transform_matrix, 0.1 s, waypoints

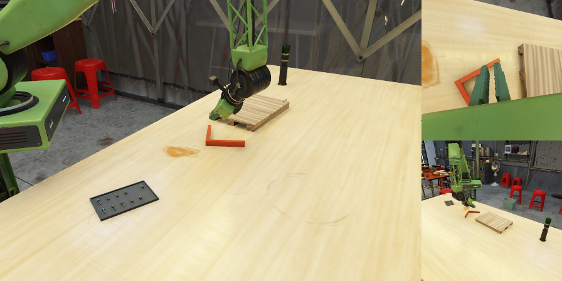R 655 98 75, -31 64 -70, 55 73 41, 12. Base. Camera 413 -900 506, 21 87 -45, 97 -23 0
matrix: -0.774 0.550 -0.314 0.655 0.258 0.726 0.637 0.098 0.578 0.412 -0.704 0.075; gripper: 0.012
base: 0.000 0.000 0.000

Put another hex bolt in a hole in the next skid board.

matrix: -0.460 0.820 -0.341 0.585 0.400 0.535 0.744 0.064 0.793 0.206 -0.574 0.065
